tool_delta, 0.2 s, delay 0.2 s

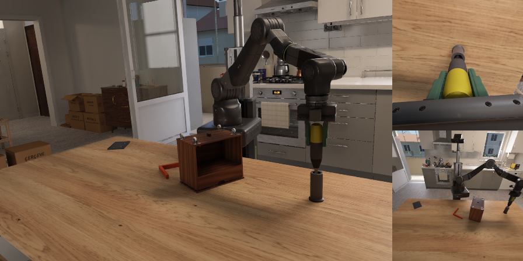R 363 305 1016, 0 100 1, 89 0 -45, 38. Base. Camera 503, -2 23 97, 100 7 0

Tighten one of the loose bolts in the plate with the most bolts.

R504495405500500494490 B500500500
